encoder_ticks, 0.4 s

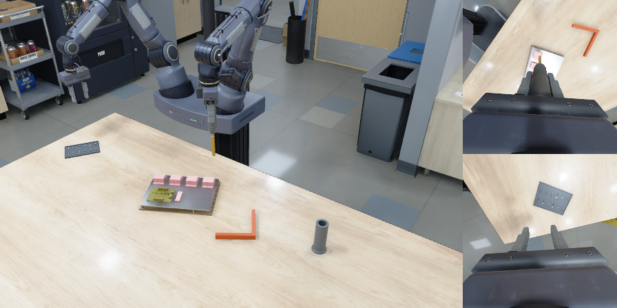R joints -4 22 -20 98 -14 57 94, 447 -332 230, -1 0 -100, 98 -20 -1, 44. L joints 16 7 7 98 -21 73 -53, 398 345 320, -1 -1 -100, 75 66 -1, 31. Torso joints 535. Base. Camera 1390 1178 1007, -67 -51 -54, -59 80 -2
2002,2300,1818,3159,1887,2702,3122,44,2233,2131,2125,3160,1806,2881,1450,31,535,0,0,2048

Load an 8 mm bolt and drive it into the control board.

2063,2452,1802,3099,1946,2593,3182,28,2117,2165,2176,3202,1790,2864,1754,0,535,0,0,2048
